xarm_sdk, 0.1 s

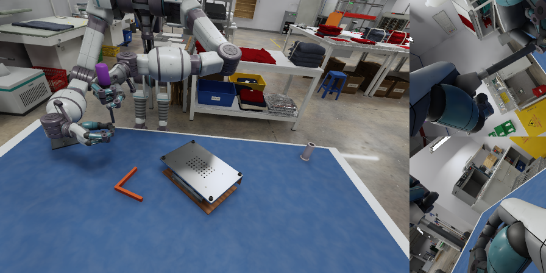R 706 68 984, -42 91 0, 91 42 0, 0, tips 25 50 133, 28 65 135, 9 56 79. L 762 115 1144, 80 60 -8, -60 80 0, 0, tips 48 -74 130, 29 -47 86, 8 -46 84. Base. Camera 1327 406 1461, -80 2 -60, -5 99 10
right.set_servo_cartesian([705.8, 67.7, 984.0, -140.7, -89.8, 75.7])
right.set_gripper_position(0)
right.move_thumb(24.5, 49.8, 133.1)
right.move_index(27.8, 65.1, 135.0)
right.move_middle(9.1, 56.0, 78.9)
left.set_servo_cartesian([762.2, 115.2, 1143.5, -177.5, 85.5, -140.5])
left.set_gripper_position(0)
left.move_thumb(47.8, -73.6, 129.5)
left.move_index(29.2, -46.9, 85.8)
left.move_middle(7.5, -46.5, 84.3)
base.move(0.0, 0.0, 0.0)

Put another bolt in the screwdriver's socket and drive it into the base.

right.set_servo_cartesian([704.9, 67.8, 984.5, -36.2, -87.9, -26.3])
right.move_thumb(24.7, 53.7, 131.1)
right.move_index(28.2, 62.1, 133.0)
right.move_middle(9.1, 56.0, 78.8)
left.set_servo_cartesian([764.3, 112.1, 1142.9, -173.1, 85.0, -139.0])
left.move_thumb(46.2, -77.9, 127.5)
left.move_index(30.4, -56.8, 70.8)
left.move_middle(7.7, -57.4, 72.3)
base.move(-0.1, 0.1, 0.0)
